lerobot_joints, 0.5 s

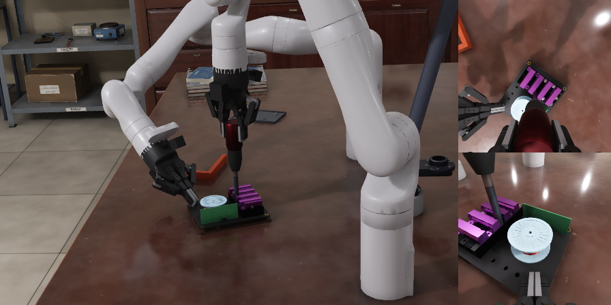R joints -4 80 -52 62 6 76 114, 474 -5 798, -61 50 -61, 63 77 1, 0. L joints 27 23 -25 100 10 56 -113, 360 19 968, 2 -5 -100, -84 54 -4, 37. Camera 175 1571 1524, 12 -92 -36, -99 -10 -7
{"right_j1.pos": -4.5, "right_j2.pos": 79.9, "right_j3.pos": -52.1, "right_j4.pos": 62.2, "right_j5.pos": 6.3, "right_j6.pos": 76.1, "right_j7.pos": 114.3, "right_grip.pos": 0, "left_j1.pos": 26.8, "left_j2.pos": 22.9, "left_j3.pos": -25.1, "left_j4.pos": 100.0, "left_j5.pos": 10.2, "left_j6.pos": 56.5, "left_j7.pos": -112.6, "left_grip.pos": 44}

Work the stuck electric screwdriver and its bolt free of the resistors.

{"right_j1.pos": -4.4, "right_j2.pos": 80.7, "right_j3.pos": -50.6, "right_j4.pos": 62.8, "right_j5.pos": 7.8, "right_j6.pos": 73.7, "right_j7.pos": 114.3, "right_grip.pos": 0, "left_j1.pos": 26.0, "left_j2.pos": 24.2, "left_j3.pos": -25.5, "left_j4.pos": 97.8, "left_j5.pos": 8.8, "left_j6.pos": 59.1, "left_j7.pos": -111.0, "left_grip.pos": 32}
